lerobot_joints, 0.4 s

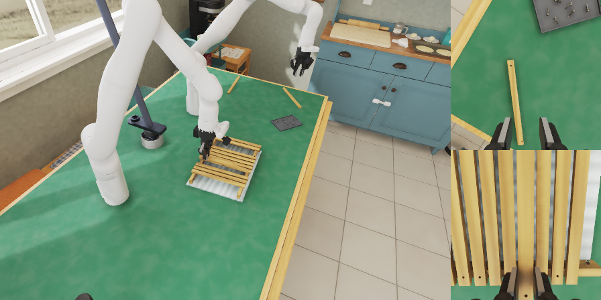R joints 53 28 8 115 -7 39 -37, 308 -48 98, -4 -1 -100, 7 -100 1, 15. L joints -55 47 -37 65 25 77 77, 514 673 196, 0 -4 -100, -83 -56 2, 29. Camera 678 -801 889, -26 69 -67, 91 40 5
{"right_j1.pos": 53.4, "right_j2.pos": 27.9, "right_j3.pos": 7.7, "right_j4.pos": 115.3, "right_j5.pos": -7.3, "right_j6.pos": 39.2, "right_j7.pos": -36.8, "right_grip.pos": 18, "left_j1.pos": -55.3, "left_j2.pos": 46.7, "left_j3.pos": -37.4, "left_j4.pos": 65.4, "left_j5.pos": 24.7, "left_j6.pos": 77.0, "left_j7.pos": 77.2, "left_grip.pos": 34}

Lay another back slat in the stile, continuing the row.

{"right_j1.pos": 53.4, "right_j2.pos": 27.9, "right_j3.pos": 7.7, "right_j4.pos": 115.3, "right_j5.pos": -7.3, "right_j6.pos": 39.2, "right_j7.pos": -36.8, "right_grip.pos": 15, "left_j1.pos": -53.8, "left_j2.pos": 48.4, "left_j3.pos": -34.5, "left_j4.pos": 61.3, "left_j5.pos": 25.7, "left_j6.pos": 77.4, "left_j7.pos": 73.5, "left_grip.pos": 34}
